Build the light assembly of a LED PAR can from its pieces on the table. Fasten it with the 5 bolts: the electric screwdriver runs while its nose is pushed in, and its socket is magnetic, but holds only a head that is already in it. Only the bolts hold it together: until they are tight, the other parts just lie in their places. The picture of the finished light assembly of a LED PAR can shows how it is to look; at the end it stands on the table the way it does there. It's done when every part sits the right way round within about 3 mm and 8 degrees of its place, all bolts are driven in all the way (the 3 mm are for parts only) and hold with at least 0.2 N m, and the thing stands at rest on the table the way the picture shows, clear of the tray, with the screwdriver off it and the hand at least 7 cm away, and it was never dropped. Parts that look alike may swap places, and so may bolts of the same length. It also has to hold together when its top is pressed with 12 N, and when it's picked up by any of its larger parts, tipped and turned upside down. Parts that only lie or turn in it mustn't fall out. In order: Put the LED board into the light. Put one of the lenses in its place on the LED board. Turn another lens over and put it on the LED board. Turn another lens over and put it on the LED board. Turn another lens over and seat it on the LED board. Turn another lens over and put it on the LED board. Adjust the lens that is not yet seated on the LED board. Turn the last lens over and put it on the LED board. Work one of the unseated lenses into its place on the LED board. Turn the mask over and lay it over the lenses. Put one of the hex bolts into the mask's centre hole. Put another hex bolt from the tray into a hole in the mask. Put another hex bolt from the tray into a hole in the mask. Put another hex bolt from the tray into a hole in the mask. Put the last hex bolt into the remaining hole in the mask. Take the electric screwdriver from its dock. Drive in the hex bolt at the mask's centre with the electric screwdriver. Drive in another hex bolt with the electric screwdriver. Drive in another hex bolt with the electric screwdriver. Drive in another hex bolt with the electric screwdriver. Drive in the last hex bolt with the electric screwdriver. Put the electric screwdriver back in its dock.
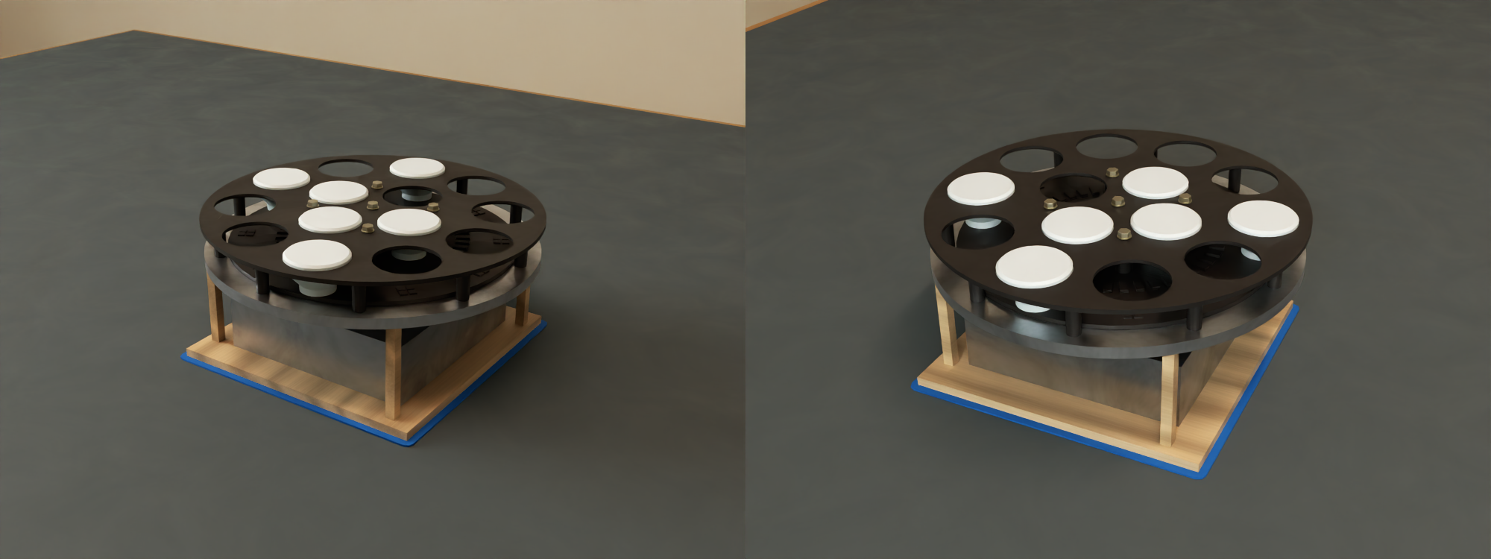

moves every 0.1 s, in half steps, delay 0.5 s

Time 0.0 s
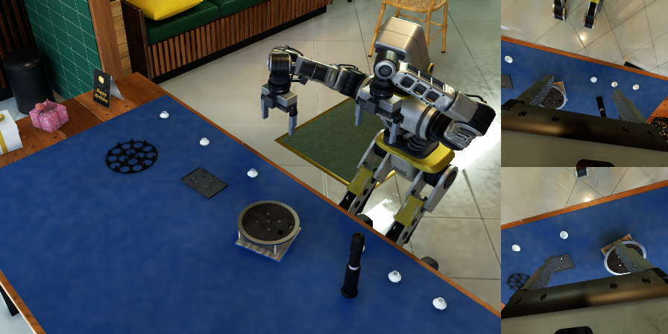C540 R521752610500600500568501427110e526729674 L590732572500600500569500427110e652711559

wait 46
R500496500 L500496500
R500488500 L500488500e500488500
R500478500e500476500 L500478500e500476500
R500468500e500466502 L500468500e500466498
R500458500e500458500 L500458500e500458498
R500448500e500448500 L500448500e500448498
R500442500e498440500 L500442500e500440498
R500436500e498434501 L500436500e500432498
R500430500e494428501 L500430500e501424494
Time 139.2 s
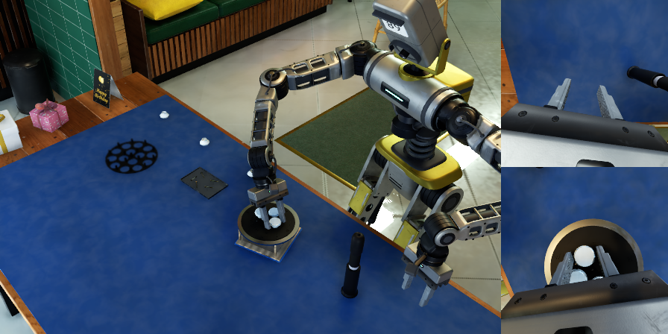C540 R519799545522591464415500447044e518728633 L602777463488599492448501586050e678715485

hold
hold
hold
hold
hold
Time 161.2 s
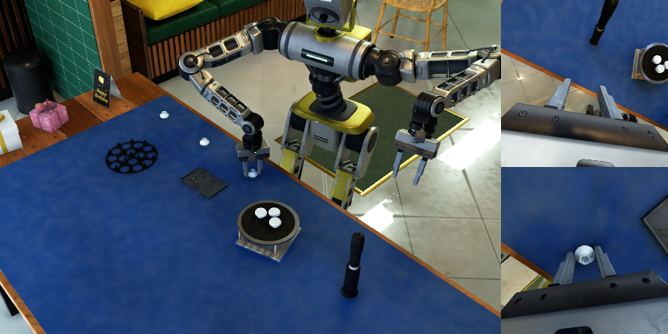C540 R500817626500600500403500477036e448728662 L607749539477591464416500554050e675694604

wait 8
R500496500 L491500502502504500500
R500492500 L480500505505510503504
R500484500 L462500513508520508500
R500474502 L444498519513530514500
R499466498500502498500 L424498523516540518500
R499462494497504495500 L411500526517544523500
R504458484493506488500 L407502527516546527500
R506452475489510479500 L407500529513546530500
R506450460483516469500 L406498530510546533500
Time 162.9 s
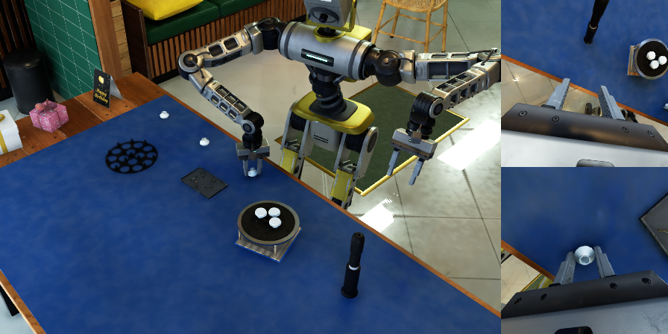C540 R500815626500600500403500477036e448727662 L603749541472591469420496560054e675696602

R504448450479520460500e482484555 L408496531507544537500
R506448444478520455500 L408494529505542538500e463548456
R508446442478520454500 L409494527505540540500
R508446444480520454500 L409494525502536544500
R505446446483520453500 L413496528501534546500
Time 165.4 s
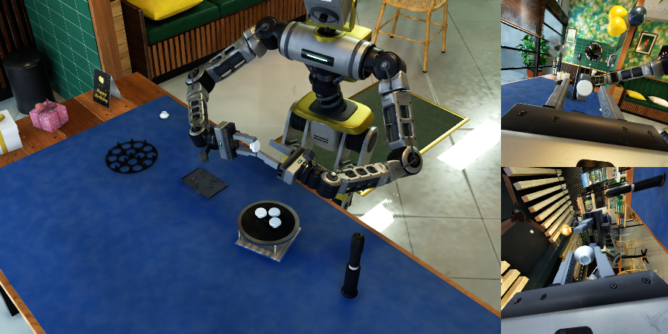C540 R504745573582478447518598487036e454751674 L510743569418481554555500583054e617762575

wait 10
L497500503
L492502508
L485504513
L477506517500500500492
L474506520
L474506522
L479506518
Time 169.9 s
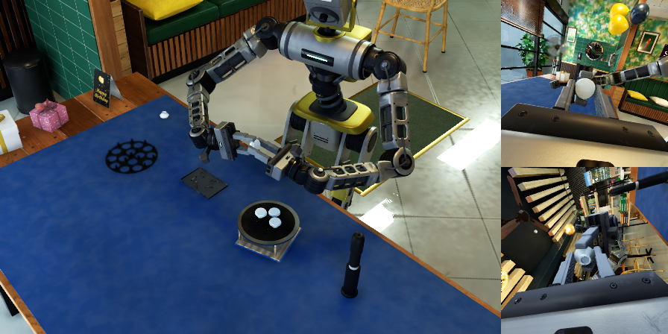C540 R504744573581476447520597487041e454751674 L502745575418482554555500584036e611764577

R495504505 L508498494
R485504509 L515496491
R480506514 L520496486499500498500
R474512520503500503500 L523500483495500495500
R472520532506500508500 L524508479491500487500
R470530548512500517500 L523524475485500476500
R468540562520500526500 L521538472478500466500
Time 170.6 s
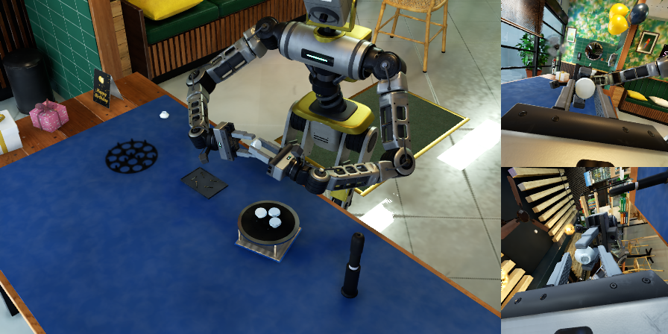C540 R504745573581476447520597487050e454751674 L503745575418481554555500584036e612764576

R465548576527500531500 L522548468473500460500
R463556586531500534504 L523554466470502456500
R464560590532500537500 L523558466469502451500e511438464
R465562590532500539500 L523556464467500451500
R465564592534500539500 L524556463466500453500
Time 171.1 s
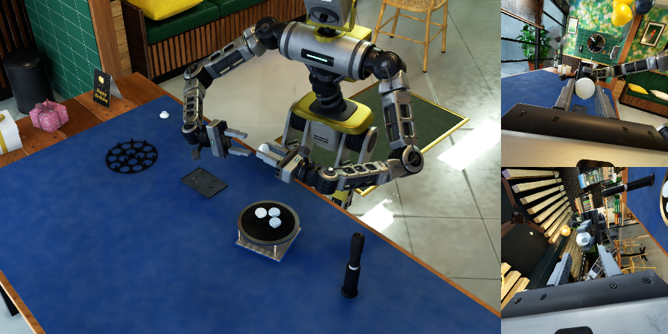C540 R497749581582484446514599492050e450748682 L509746570417493555555500584036e618759573

R463562592534500539500 L524554461468500453500
R459564591532502537500 L526554461468500453500
R458564588532502537500 L529550464468500453500
R457562590532502539500 L529548464470500456500
R457556590531504541500 L527546464473500460500
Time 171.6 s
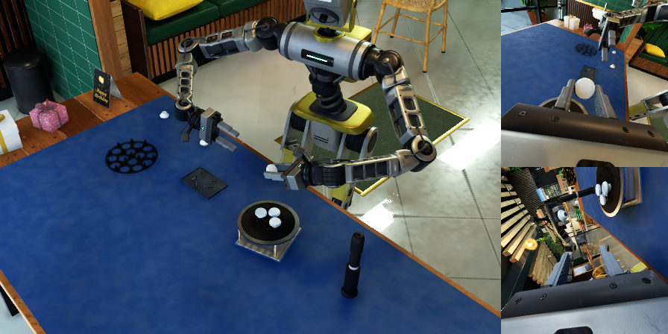C540 R487764603580525446482597519054e444733703 L515761561424541550555500583036e621745564

R457554592532504539500 L523546464480500470500
R456554594532504539500 L518546467486500480500
R454556594531504541500 L517544473492500490500
R453554591531506541500 L513540479497500495500
R455552592529506540500 L510542484
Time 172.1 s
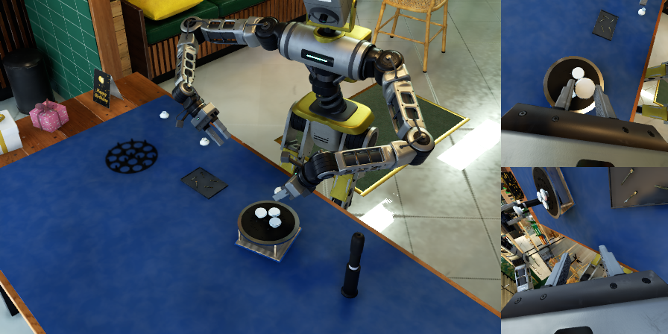C540 R476781628563566458453575546054e446721718 L522774551451581532556501583036e616735559

R457548590527506540500 L504542493
R461544583526504535500 L502540499
R467538568521504530500 L502532500
R476526548515504522500 L501528502
R487514530509502515500 L500520500
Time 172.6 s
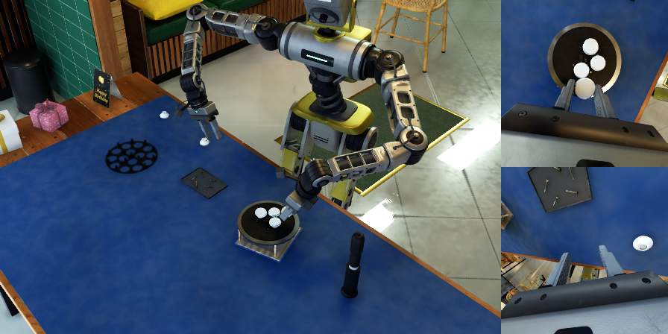C540 R464795652532592479435537566054e451714729 L527786543465591523556500583036e613734559

R495506513 L500512500
L500506500
hold
hold
hold
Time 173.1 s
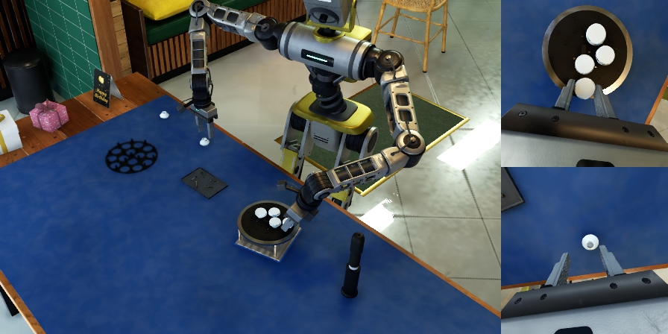C540 R455806672503600498432503573054e453711733 L528796542466591523556500583036e612738560

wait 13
L498502500
L497502497
hold
L499500498
L500502498
L500504498
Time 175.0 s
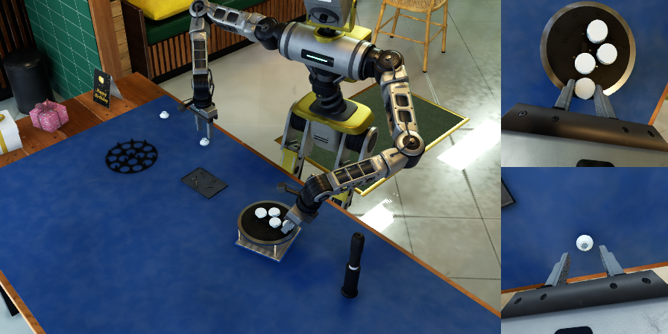C540 R454807674500600500432500573054e454711733 L528797542465591523556500583036e612739560

hold
L500504500
hold
hold
L500502500
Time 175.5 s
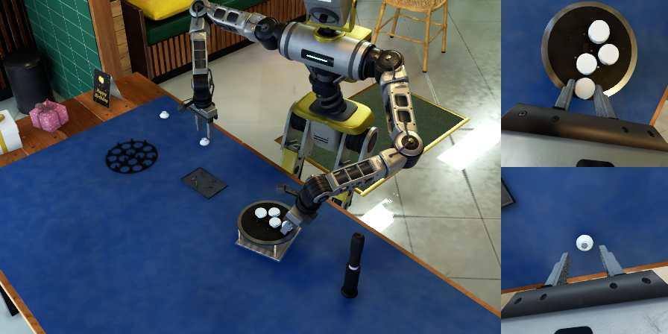C540 R454807674500600500432500573054e454711733 L528798541465591523556500583036e611739560

L500504500
hold
L500502500
L500504500
hold
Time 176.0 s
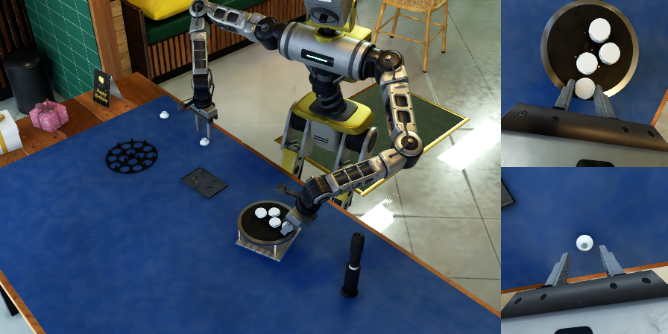C540 R454807674500600500432500573054e454711733 L528799541465591523556500583036e611739560

L500500500
hold
hold
hold
hold
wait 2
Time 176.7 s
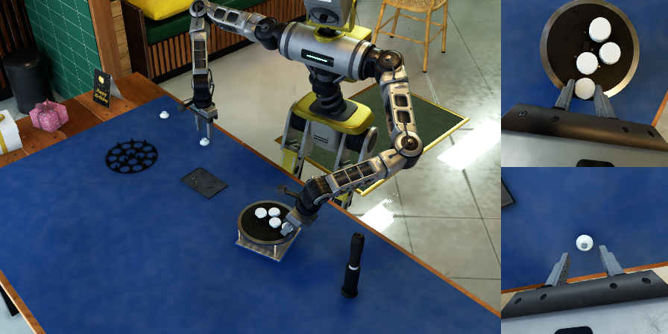C540 R454807674500600500432500573054e454711733 L528799541465591523556500583036e611740560

hold
hold
hold
hold
hold
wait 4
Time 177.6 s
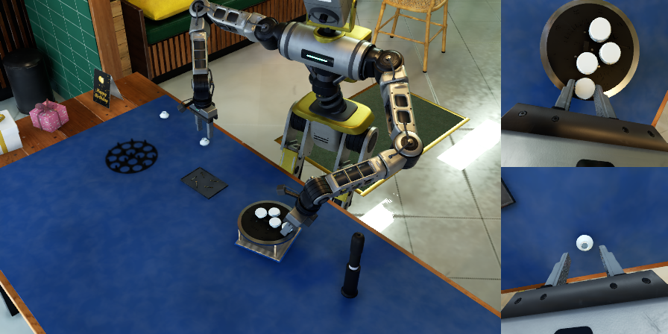C540 R454807674500600500432500573054e454711733 L528799541465591523556500583036e611740560

hold
hold
hold
hold
L500502500
hold
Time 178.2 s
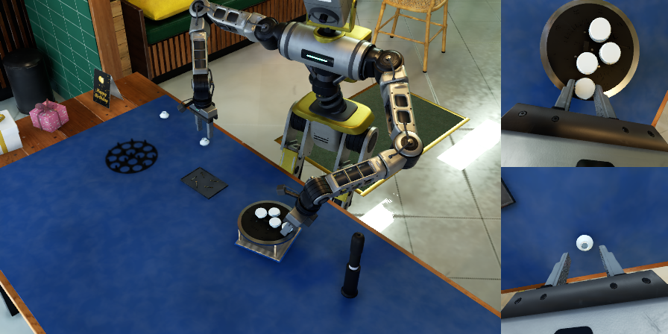C540 R454807674500600500432500573054e454711733 L528799541465591523556500583036e611740560

hold
L500500500
hold
hold
hold
L502500500
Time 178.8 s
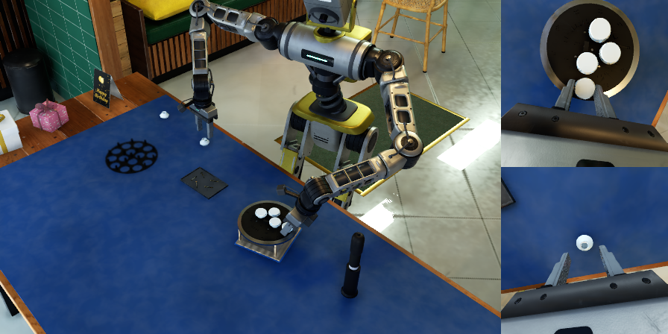C540 R454806674500600500432500573054e454711733 L528799541465591523556500583036e611740560

hold
L500500500
L498500500500500500508
hold
hold
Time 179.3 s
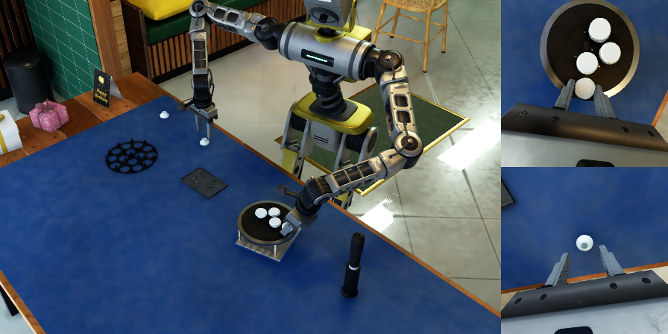C540 R454807674500600500432500573054e454711733 L528799541465591523556500583036e611740560

hold
hold
hold
hold
hold
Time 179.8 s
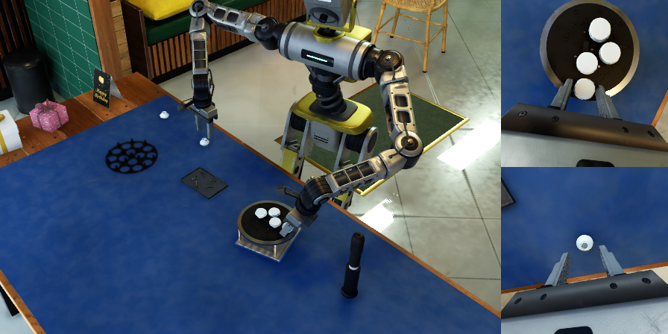C540 R454807674500600500432500573054e454711733 L528799541466591523556500583044e611740560

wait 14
L500496500
L500492500500500500489
hold
hold
L500500500
L500498500
hold
L498498501
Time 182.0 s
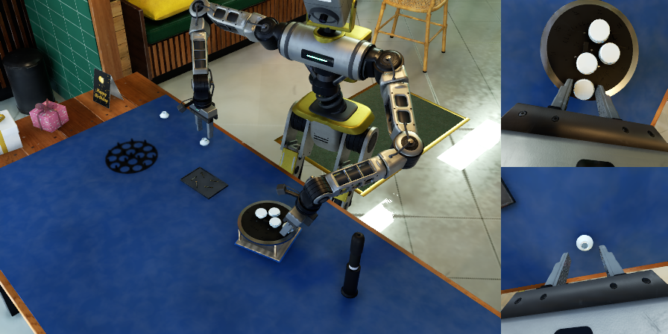C540 R454807674500600500432500573054e454711733 L528798541465591523556500583036e611739560

L500500502
L500504502
hold
L498502501
hold
L498500500
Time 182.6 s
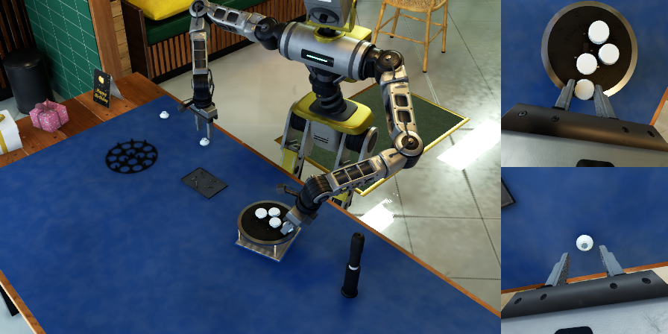C540 R454806674500600500432500573054e454711733 L528798541465591523556500583036e611739560

L499500498
L501498496
hold
L502500499
hold
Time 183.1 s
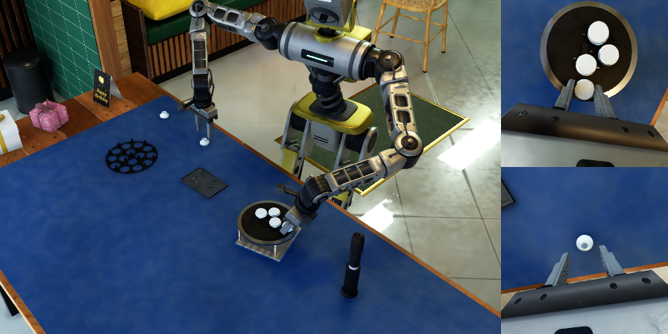C540 R454807674500600500432500573054e454711733 L527798542466591523556500583036e611739560

L500502502500500500508
hold
hold
hold
hold
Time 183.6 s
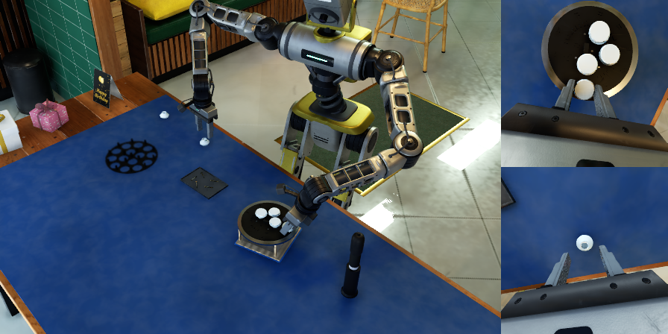C540 R454807674500600500432500573054e454711733 L527798541465591523556500583036e610739560

hold
hold
hold
hold
hold
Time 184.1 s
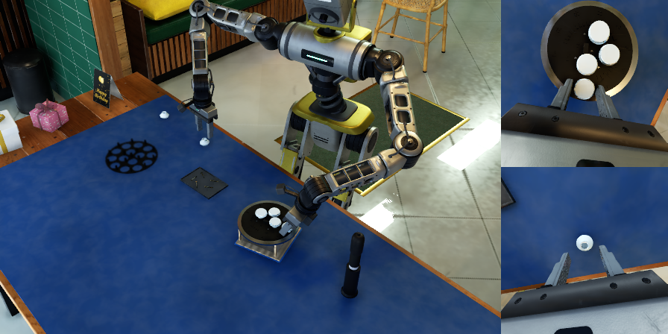C540 R454807674500600500432500573054e454711733 L527798541465591523556500583044e611739560

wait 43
R500504500 L500496500
R499510498 L500488500
R499520498 L500478500
R497528497500500500492 L500472500
R497532497 L498462501503500503500
R497532497 L495454505506500508510
R499528498 L488450514510500517500
R499520498 L482446522517500525500
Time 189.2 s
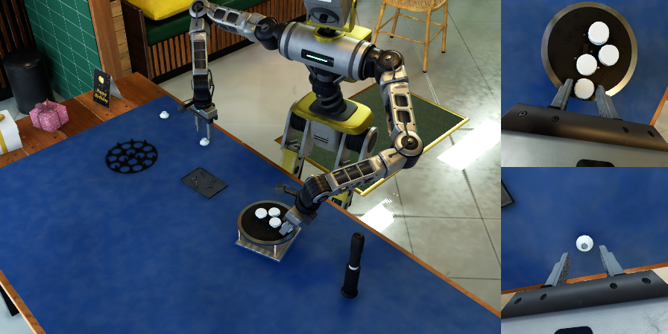C540 R454807673500600500432500573054e453712733 L527797541465591523556500583044e611739560

R500512500 L478444532523500532500
R500506500500500500487 L474440539527500540500
L473440541528500544500
L475440541530500546500
L478442540530500544500
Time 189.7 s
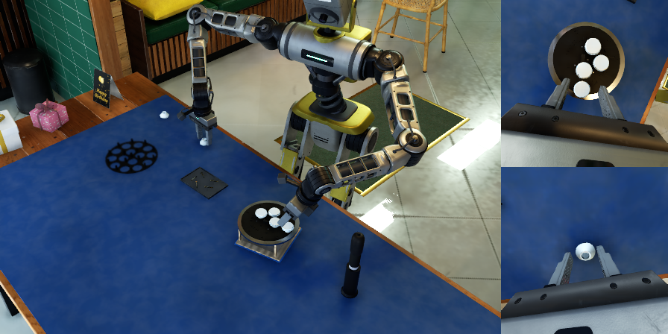C540 R454815673500600500432500573046e451716729 L526787543460588526556501583054e613736559

L478440540530500544500
L478436540530500544500
L481436536530500544500
L481436535530500544500
L483438535528500544500
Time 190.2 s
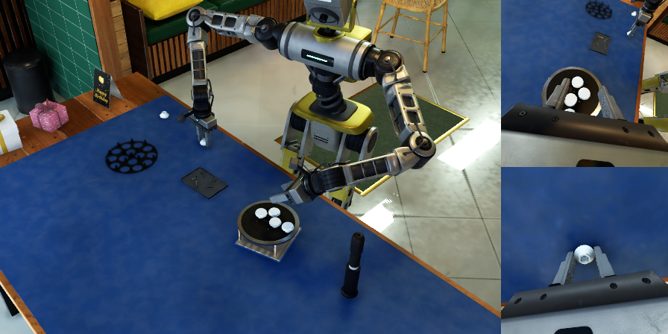C540 R454817673500600500432500573036e451717729 L519771553433559544555501583054e620742562

R500502500 L485444529525500539500
L488452524523500532500
L489466518517500525500
L493478513511500515500
L495488505
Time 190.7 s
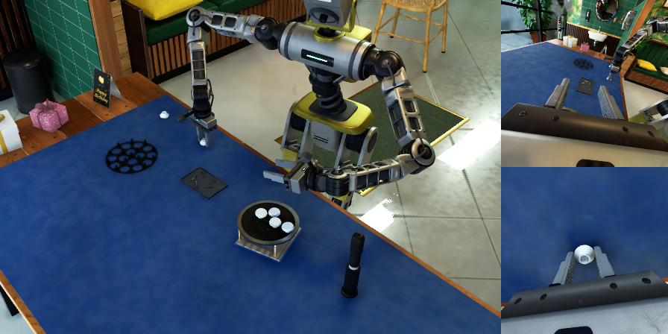C540 R453817673500600500432500573036e451717729 L514754563417515555555500583054e622752568

L498496501501500502500
L500500500
hold
hold
hold
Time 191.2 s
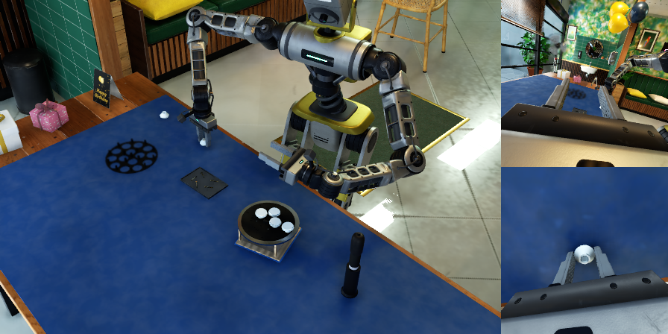C540 R453817672500600500432500573036e451717729 L511743569418483554555500584054e618761574

R500498500
R500494502
R500484502
R500472502
R503462495499500498500
R508456483495498495500
R517452465491498487500
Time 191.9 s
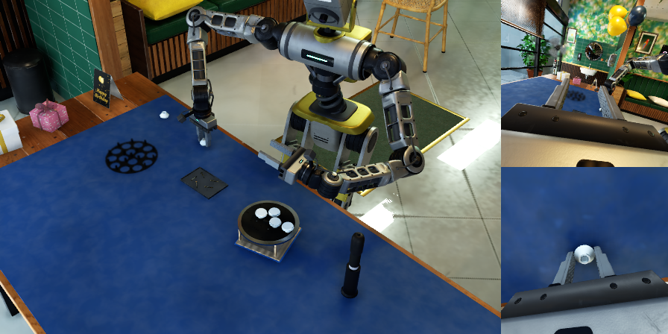C540 R454817673500600500432500573036e451717729 L511743569418481554555500584054e618762575

R527450447485496478500
R538448429479496468500
R548450415476494463500
R552450406472494462500
R552450404471494460500
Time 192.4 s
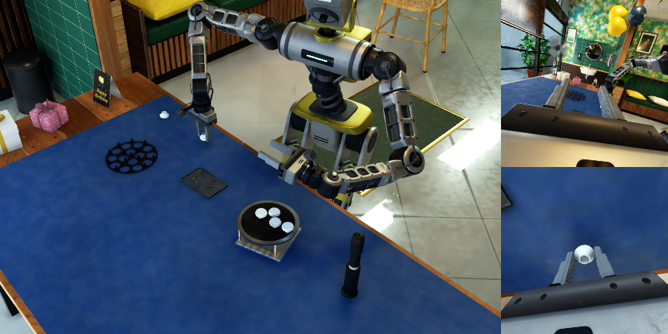C540 R454809671502600498431503573036e452713732 L511743569418482554555500584054e618762574

R550448405471494460500
R548448407470496462500
R548446405470496462500
R547444402468496461500
R547442402468496461500e485532445
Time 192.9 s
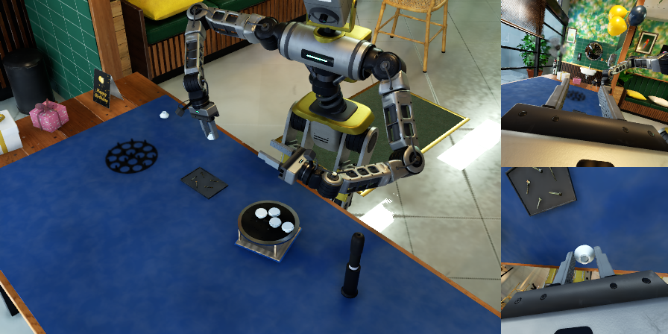C540 R465796652529594480434535566036e451715729 L511743569418482554555500584054e618762574

R548442407468496461500
R548440407468498463500
R549436409468498463500
R549432409468498463500
R546436412468498461500
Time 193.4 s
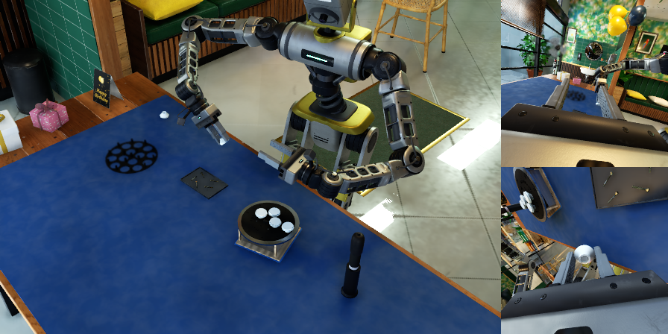C540 R478781626561569460450572548036e446723718 L511743569418482554555500584054e618762574

R544440414468500461500
R542440413468500463500
R541444415469500466500
R538450423473502469500
R530460437478502474500
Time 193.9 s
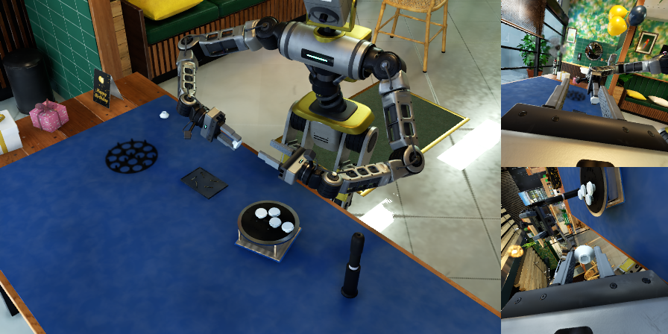C540 R491765601579530447478595522036e445735701 L511743569418482554555500584054e618761575

R519472457484502482500
R510484476492502490500
hold
R500498498
R500500500500500500500
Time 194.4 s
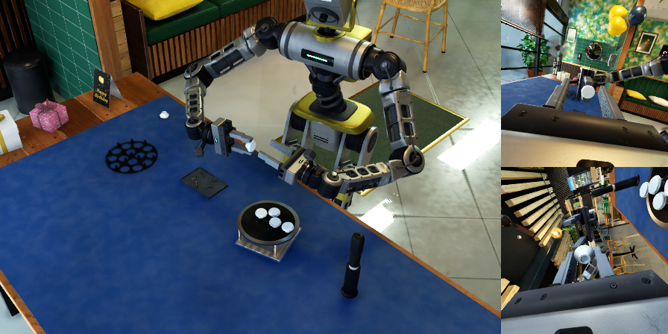C540 R502750579583488446511599495036e452751681 L511743569418482554555500584054e618761575

hold
hold
hold
hold
hold
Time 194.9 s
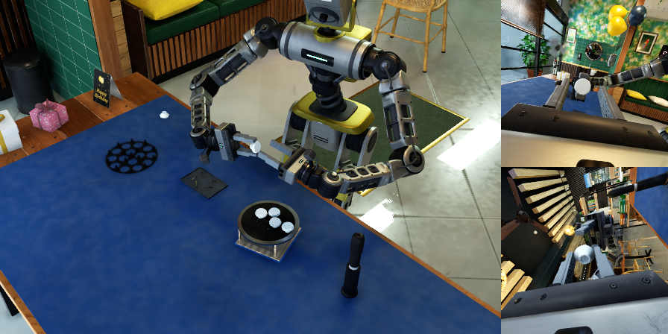C540 R504745572581476446520597487036e457755674 L511743569418482554555500584054e618761575

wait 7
L495502503
L490502506
L485504511
L480506514500500500492
L475510517
L473510518
L478508515
L485506511
L490506506
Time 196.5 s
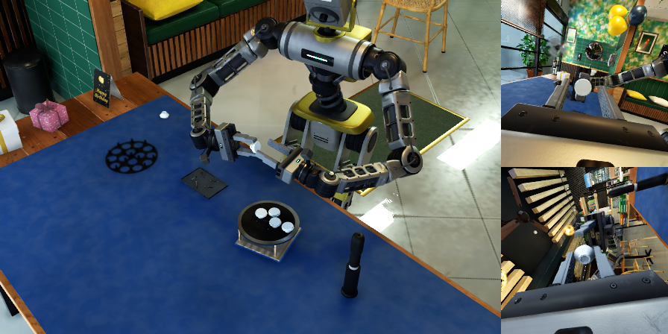C540 R505745572581476446520597487036e457755674 L508743570418481554555500584054e617762575

hold
hold
L500500500500500500487
hold
hold
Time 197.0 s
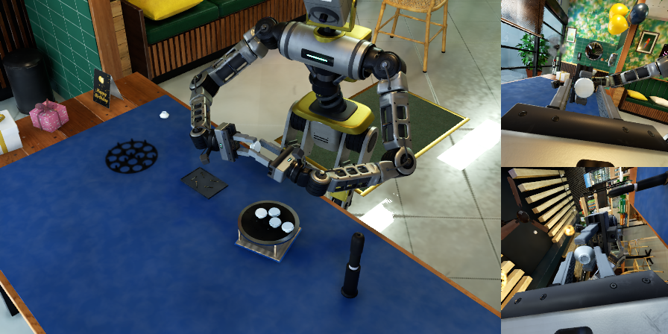C540 R505745572581476446520597487036e457755674 L503746574418481554555500584046e612764576

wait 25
R500500500500500500514
hold
hold
hold
hold
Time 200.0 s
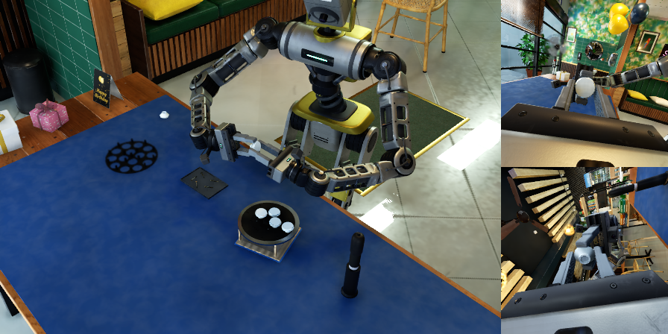C540 R505745572581476446520597487036e457755674 L502746574418481554555500584036e612764576

R497500503 L503498497
R492502506 L508496494
R485504511 L513494489
R477506517 L518494486500500498500
R471510524501500502500 L520498486499500494500
R467516533506500508500 L519502488501500488500
R464522547513500515500 L514514493502500476500
